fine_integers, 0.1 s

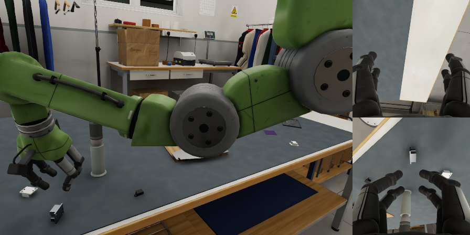R 384 71 96, 26 -16 -95, 52 86 0, 31, tips 18 -23 146, 18 23 147, -18 23 147, -18 -22 146. L 669 347 275, 0 0 -100, -15 99 0, 126, tips 18 74 147, 18 -74 147, -18 -74 147, -18 74 147. Base. Camera -123 74 404, 81 -49 -31, -50 -86 6
38356,7128,9599,7614,27335,-1170,3080,1842,-2339,14649,1842,2341,14662,-1842,2299,14663,-1842,-2240,14633,66930,34720,27540,2292,-31311,-53,12610,1842,7413,14669,1842,-7435,14661,-1842,-7437,14652,-1842,7413,14659,0,0,0

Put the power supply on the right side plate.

38447,7585,6934,7498,27362,-1131,3035,1842,-2360,14655,1842,2339,14605,-1842,2280,14619,-1842,-2252,14632,66934,34712,27542,2293,-31311,-57,12610,1842,7407,14672,1842,-7358,14612,-1842,-7393,14608,-1842,7380,14612,-2,-6,0
